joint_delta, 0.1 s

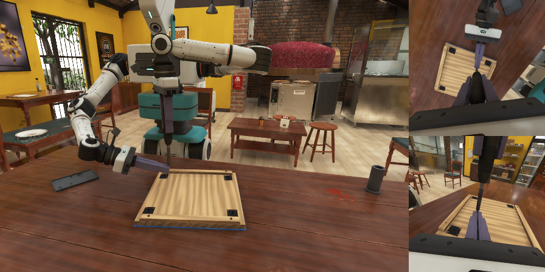R joints 52 13 -75 60 -50 63 -95, 412 135 79, -36 87 -33, 92 38 0, 2. L joints 94 39 -83 111 -83 99 23, 406 148 232, -1 1 -100, -77 -64 0, 30. Torso joints 364. Base. Camera 1078 443 440, -92 -23 -31, -24 97 1

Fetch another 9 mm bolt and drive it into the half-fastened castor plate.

R499500501500502501498498 L501500499499501499542470
